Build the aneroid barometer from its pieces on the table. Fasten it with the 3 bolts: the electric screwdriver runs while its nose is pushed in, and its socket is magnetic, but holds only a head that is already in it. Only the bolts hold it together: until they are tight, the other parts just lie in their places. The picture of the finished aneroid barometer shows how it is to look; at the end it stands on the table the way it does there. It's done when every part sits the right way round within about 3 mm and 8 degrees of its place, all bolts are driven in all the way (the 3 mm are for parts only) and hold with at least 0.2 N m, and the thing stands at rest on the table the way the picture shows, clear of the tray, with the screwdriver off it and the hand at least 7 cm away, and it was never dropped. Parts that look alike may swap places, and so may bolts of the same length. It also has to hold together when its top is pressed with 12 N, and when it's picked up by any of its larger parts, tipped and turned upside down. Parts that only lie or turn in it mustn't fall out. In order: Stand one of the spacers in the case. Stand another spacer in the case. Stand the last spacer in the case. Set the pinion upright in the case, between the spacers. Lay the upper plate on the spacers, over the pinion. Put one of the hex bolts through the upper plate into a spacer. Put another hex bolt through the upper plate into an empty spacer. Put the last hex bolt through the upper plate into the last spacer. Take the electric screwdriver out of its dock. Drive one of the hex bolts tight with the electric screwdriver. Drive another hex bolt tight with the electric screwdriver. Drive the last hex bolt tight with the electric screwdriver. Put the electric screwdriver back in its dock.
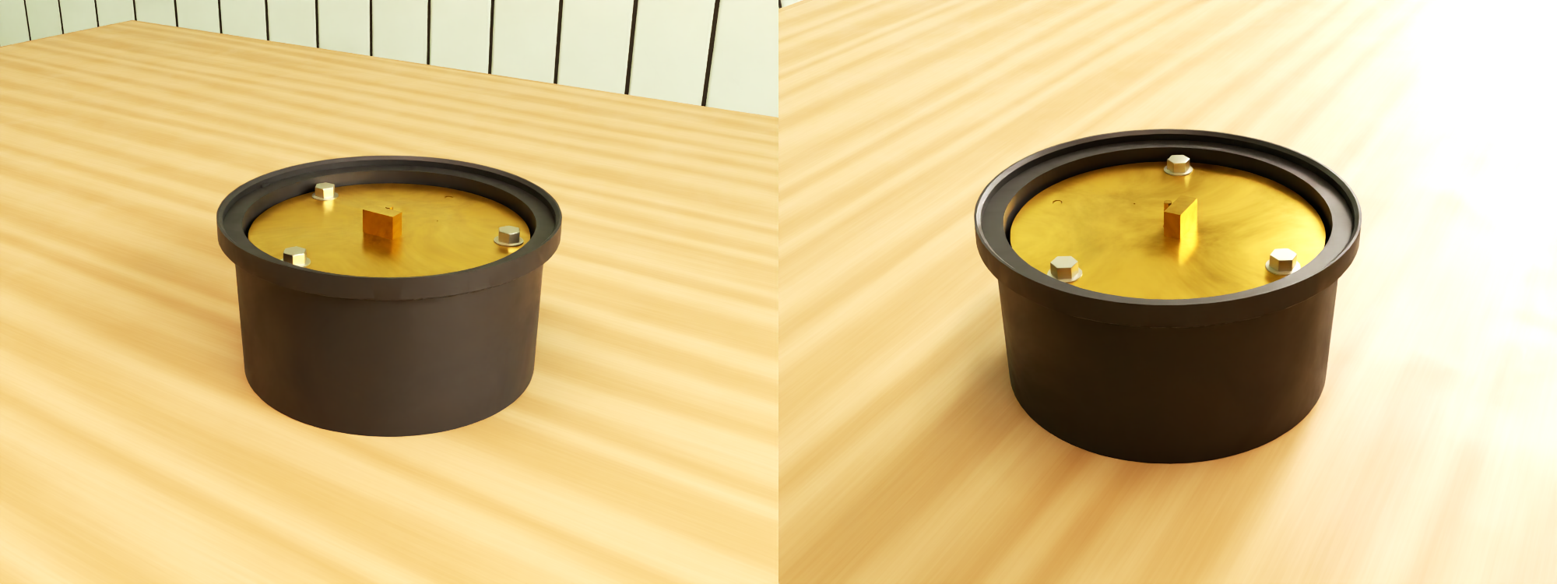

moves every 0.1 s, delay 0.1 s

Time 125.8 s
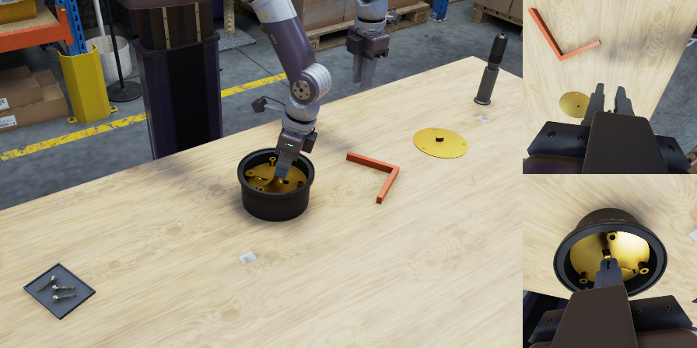C538 R510672466479598506474500403002e484564492 L559645520500600499451501587020e545521538

hold
hold
R499501500
hold
R499499500
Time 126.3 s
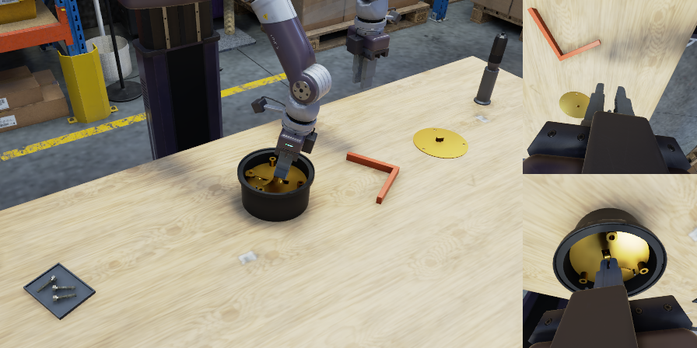C538 R509672466479597506474500403002e484564492 L559645521500600499451501587020e545521538

hold
hold
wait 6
R499498501
hold
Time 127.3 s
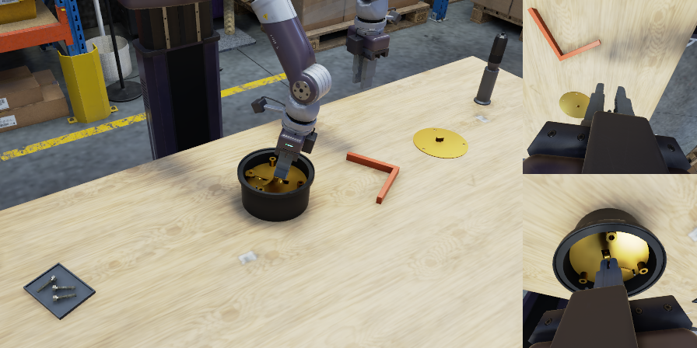C538 R509672466479598506474500403002e484564492 L559645520500600499451501587020e545521538

R499497500
R499498500
hold
R499500501
